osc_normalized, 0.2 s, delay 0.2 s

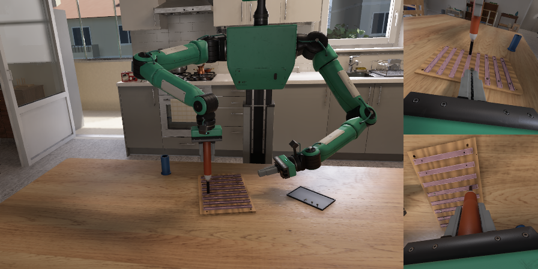R 597 -200 166, -2 -1 -100, 21 -98 0, 29. L 535 5 80, 28 -94 -21, -96 -29 0, 2. Base. Camera 1617 -32 606, -93 -17 -32, -17 99 -4

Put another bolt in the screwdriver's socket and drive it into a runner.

[-0.019, 0.104, 0.002, -0.159, -0.037, -0.001, 1.00, 0.000, 0.000, 0.000, 0.000, 0.000, 0.000, 1.00, 0.000, 0.000, 0.000]
